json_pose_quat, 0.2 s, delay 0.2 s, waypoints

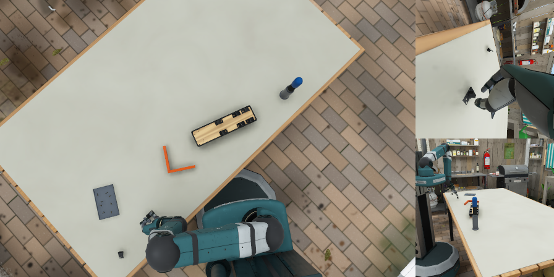R 124 453 41, 48 28 -83, -50 87 0, 10, tips 15 29 124, 15 65 126, 6 44 74. Base. Camera 291 158 1386, 11 -2 -99, -16 -99 1
{"arm": {"position": [0.124, 0.453, 0.041], "rotation": [0.279, -0.248, 0.924, 0.075], "gripper": 0.010, "thumb": [0.015, 0.029, 0.124], "index": [0.015, 0.065, 0.126], "middle": [0.006, 0.044, 0.074]}, "base": [0.000, 0.000, 0.000]}

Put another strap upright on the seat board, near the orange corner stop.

{"arm": {"position": [0.124, 0.453, 0.029], "rotation": [0.323, -0.276, 0.900, 0.100], "thumb": [0.015, 0.029, 0.125], "index": [0.015, 0.065, 0.125]}, "base": [0.000, 0.000, 0.001]}
